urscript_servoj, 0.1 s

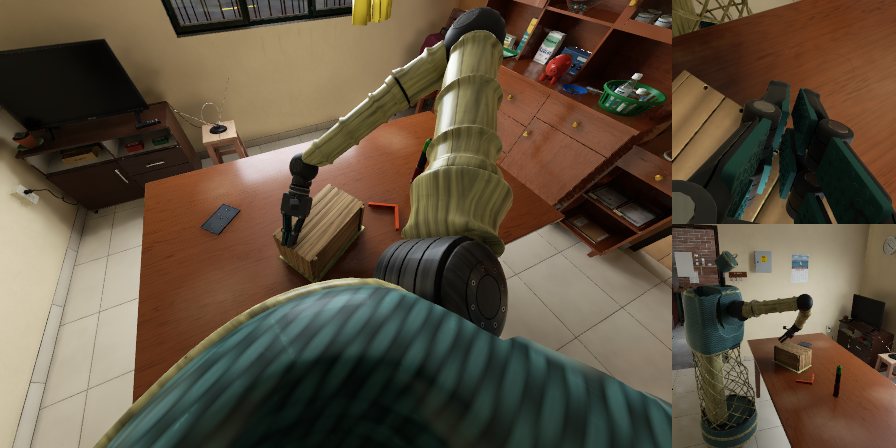R joints 130 66 18 126 -38 -45 -100, 465 -260 189, -26 65 -71, 93 37 0, 6. Torso joints 739. Base. Head -50 54. Camera 98 -57 818, 38 -45 -81, -76 -65 0
servoj([2.2693, 1.1476, 0.3163, 2.1969, -0.6694, -0.7776, -1.7489])
rq_move(241)
set_torso([0.739])
set_base([0.000, 0.000, 0.0000])
set_head([-0.8646, 0.9425])

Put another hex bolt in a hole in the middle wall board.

servoj([2.3347, 1.1155, 0.2678, 2.2350, -0.7223, -0.7294, -1.6710])
set_base([0.000, 0.000, -0.0001])
